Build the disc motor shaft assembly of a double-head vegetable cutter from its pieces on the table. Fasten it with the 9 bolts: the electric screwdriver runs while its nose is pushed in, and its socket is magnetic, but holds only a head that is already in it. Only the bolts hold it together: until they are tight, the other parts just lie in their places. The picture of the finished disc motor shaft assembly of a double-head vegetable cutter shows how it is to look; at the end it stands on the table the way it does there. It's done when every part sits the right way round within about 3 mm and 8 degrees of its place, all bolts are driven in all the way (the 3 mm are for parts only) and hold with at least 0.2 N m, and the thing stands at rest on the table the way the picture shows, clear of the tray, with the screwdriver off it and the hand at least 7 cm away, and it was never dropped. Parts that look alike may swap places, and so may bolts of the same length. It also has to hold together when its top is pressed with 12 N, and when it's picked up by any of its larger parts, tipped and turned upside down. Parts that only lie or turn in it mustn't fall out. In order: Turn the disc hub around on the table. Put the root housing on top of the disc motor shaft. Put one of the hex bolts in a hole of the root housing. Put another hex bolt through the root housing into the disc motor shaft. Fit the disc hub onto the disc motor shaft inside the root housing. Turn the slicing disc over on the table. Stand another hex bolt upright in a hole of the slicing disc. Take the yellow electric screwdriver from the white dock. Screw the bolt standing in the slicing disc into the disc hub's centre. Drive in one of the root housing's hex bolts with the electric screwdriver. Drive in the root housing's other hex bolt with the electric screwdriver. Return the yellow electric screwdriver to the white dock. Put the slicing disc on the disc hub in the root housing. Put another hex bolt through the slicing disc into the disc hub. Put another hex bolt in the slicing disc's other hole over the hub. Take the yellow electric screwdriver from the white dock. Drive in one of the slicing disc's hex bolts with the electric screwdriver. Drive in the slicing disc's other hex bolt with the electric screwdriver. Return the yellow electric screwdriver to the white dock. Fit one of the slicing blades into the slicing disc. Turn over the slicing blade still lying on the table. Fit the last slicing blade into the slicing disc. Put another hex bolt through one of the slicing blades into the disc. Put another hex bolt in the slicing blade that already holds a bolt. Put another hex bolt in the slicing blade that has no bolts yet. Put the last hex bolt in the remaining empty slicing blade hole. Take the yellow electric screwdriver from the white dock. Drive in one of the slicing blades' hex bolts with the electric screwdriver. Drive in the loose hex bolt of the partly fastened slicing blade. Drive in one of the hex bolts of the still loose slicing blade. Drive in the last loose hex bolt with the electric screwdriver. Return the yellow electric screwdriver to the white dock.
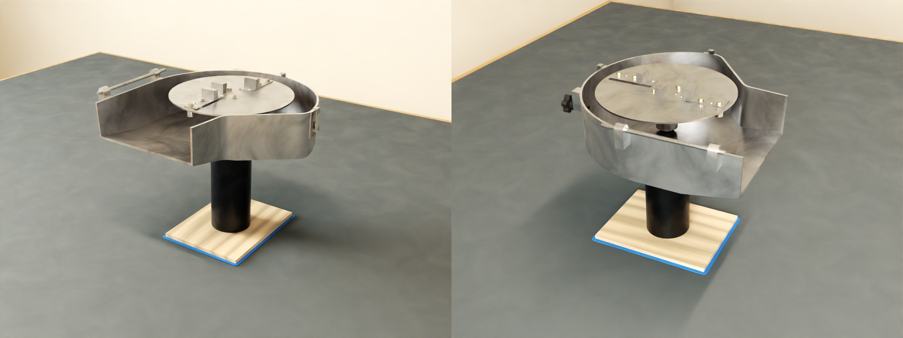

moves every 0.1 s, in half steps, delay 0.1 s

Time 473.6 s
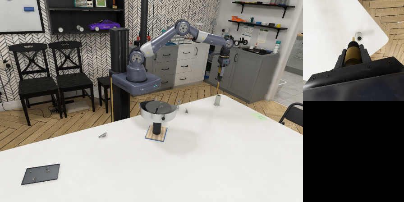C528 R629625609501600501500499600036e549546609

R422462436
R421468434
R421472434
R420470436
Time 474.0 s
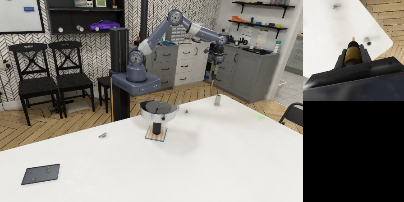C528 R612618595501600501500499600036e535530603

R420472438
R420474436
R420478434
R418480435
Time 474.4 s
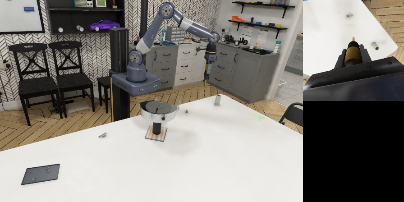C528 R595613581501600501500499600036e521521598

R420480436
R422480436500500502500
R420480434
R418482435
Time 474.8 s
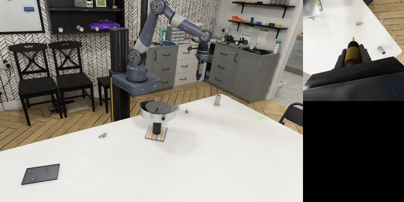C528 R578609567500600501500499600036e508515595

R416484435
R413486433
R415486433
R415488433
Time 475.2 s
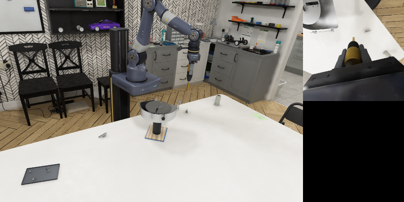C528 R560606552500600501500499600036e497512594

R417490431
R417490433
R417490431
R415492433
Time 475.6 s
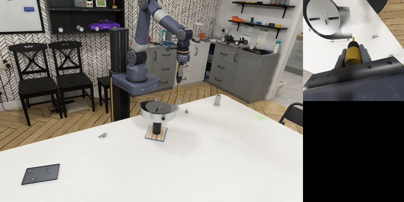C528 R541604538500600501500499600036e490510593

R415494433
R418496438
R423502439
R431508442
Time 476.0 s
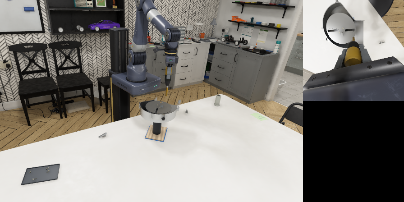C528 R523604524500600501500499600036e486510590

R448514452
R469522470
R487520487
R495508495
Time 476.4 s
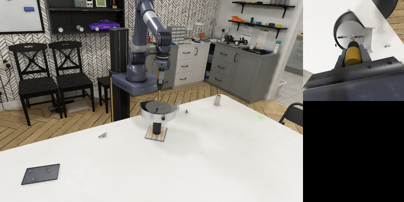C528 R514608515499600501500499600036e485511584

hold
hold
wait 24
R498498502
R498504511
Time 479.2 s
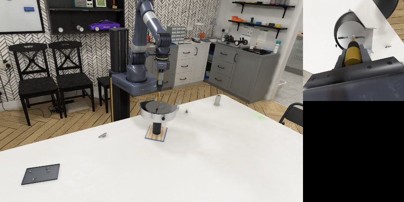C528 R513609515499600501500499600036e485512583

R498510517
R497512515
R496514511
R499512504
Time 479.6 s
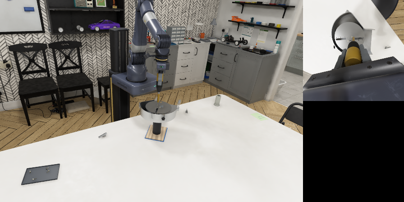C528 R513612517499600501500499600036e485511584

R500512500
R500508500
R500504500
R500500500
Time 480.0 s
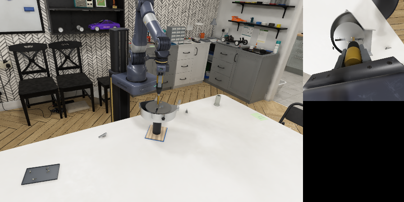C528 R513614518499600501500499600036e485512583

hold
R498498498
hold
R497498497
R497498497
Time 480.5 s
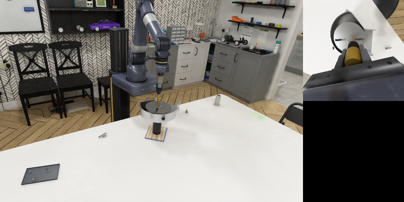C528 R513615517499600501500499600036e485512583

R497498497
hold
hold
hold
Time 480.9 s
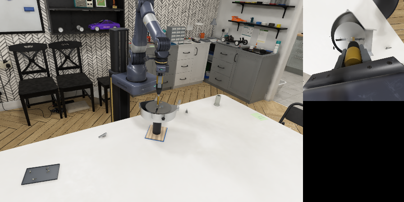C528 R513615516499600501500499600036e485512582

R498498500
R498494502
R498488502
R500482500
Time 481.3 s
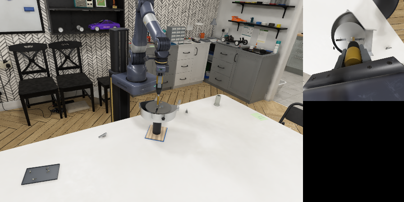C528 R513614517499600501500499600036e485512583

R501478496
R502480491
R502484489
R502488491
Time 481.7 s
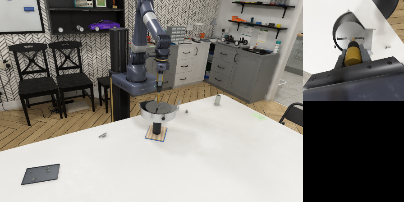C528 R513611516499600501500499600036e485512583

R501492496
hold
hold
hold
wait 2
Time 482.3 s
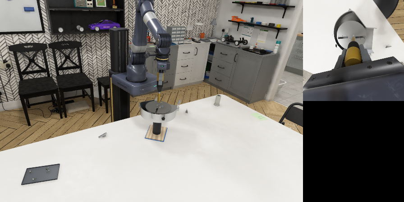C528 R514609514499600501500499600036e485512583

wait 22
R497500503
R493506504
R493510504
R494510501
R496508501
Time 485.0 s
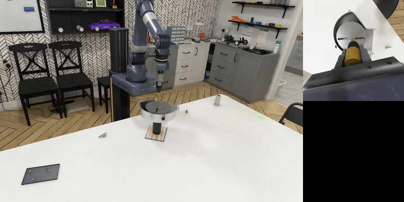C528 R513611515499600501500499600036e485512583

R498506500
R498506500
R498504500
R498504502
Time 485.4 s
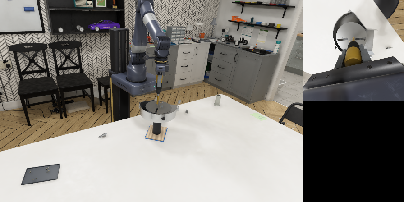C528 R512613515499600501500499600036e485512582

R500502502
R500502500
R498504498
R498506498498500500500
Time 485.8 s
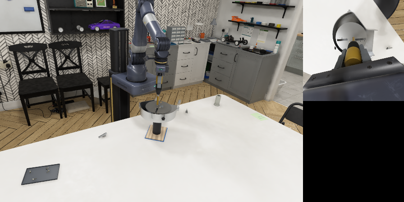C528 R512614515499600501500499600036e486512581

R498508498
R500508498
R499508496
R498508498
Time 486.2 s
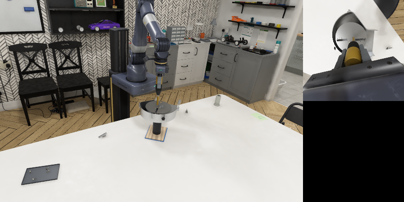C528 R512615515499600502500498600036e486512581

hold
R498506498
R499506496
hold
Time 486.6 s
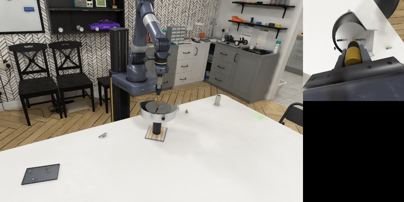C528 R512615515499600502500498600036e486512581

hold
hold
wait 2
R498508498
hold
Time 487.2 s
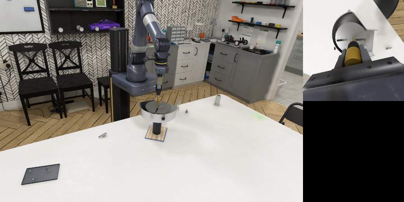C528 R512615515499600502500498600036e486513580

hold
R500508498
hold
hold
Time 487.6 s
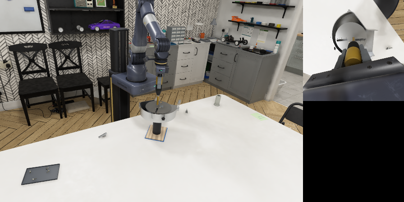C528 R512615515499600502500498600036e486513581

hold
R498510498
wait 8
R498512498
hold
hold
hold
hold
hold
hold
R500514498
hold
hold
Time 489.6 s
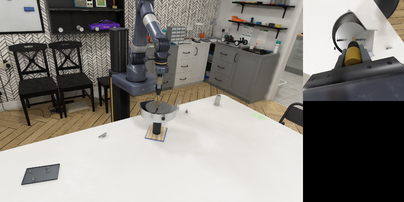C528 R512615515499600502500498600036e486513581

hold
R497514497
hold
hold
hold
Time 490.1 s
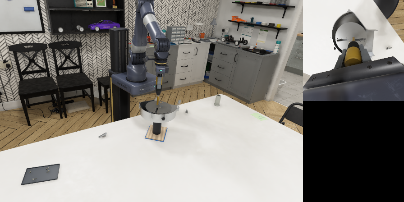C528 R512615515499600502500498600036e486513580

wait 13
R498508498
R498494498
R500478498
R503464497
R506462499
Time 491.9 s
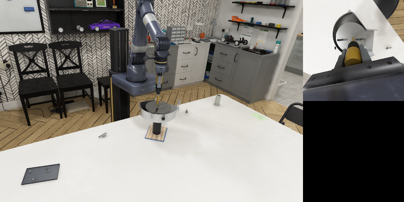C528 R512613515499600501500499600036e485512582

R506482499
R506498499
hold
hold
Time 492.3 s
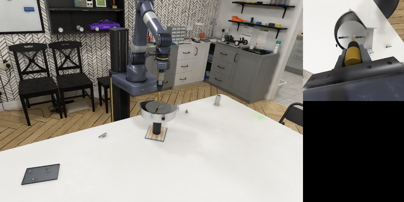C528 R514609514499600501500499600036e485512583

hold
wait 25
R498502509
R496508517
R494510518
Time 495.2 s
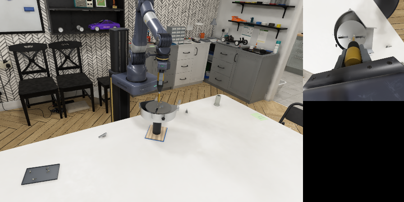C528 R514610515499600501500499600036e485512583

R495512513
R498512509
R499510504
R500508500
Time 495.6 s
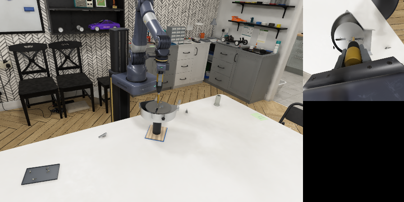C528 R513613518499600500500500600036e485511584

R500508500
hold
hold
R498496498
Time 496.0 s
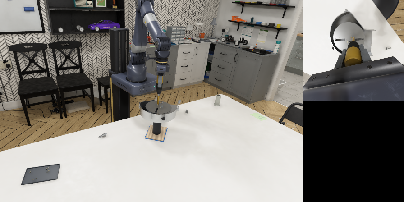C528 R513615518499600501500499600036e485512583

R497496497
R497498497
hold
R500498498
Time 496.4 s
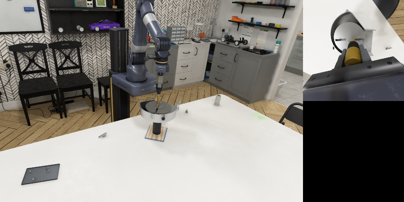C528 R513615517499600501500499600036e485512583

R499496496
hold
R498498500
R498498502
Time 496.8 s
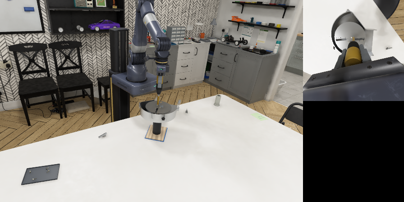C528 R513615516499600501500499600036e486512583

R499494504
R498488502
R498484500
R499482496
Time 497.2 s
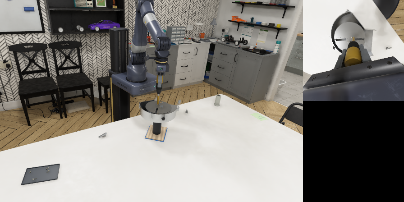C528 R513614517499600500500500600036e485512583

R502480489
R503482487
R504486491
R503492493
